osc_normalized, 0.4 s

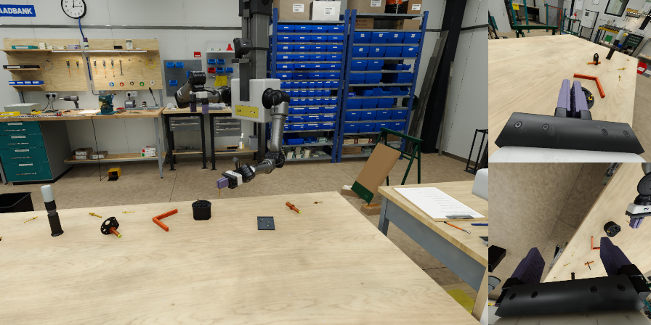R 516 40 470, 0 0 -100, 0 100 0, 94. L 657 349 164, 100 -5 -7, -5 -100 0, 4. Base. Camera 1495 1293 689, -69 -65 -32, -68 73 -1

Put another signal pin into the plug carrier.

[0.000, 0.000, 0.000, 0.000, 0.000, 0.000, -1.00, 0.043, -0.022, -0.013, 0.000, 0.000, 0.000, 1.00, 0.000, 0.000, 0.000]
